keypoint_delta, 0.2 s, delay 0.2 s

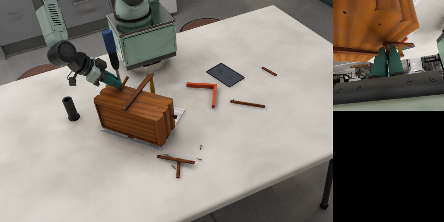R -239 733 897, 65 74 18, -28 1 96, 10. Camera 920, -5 70 71, 100 8 0

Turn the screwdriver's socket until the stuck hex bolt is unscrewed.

R513500472483500559477500534
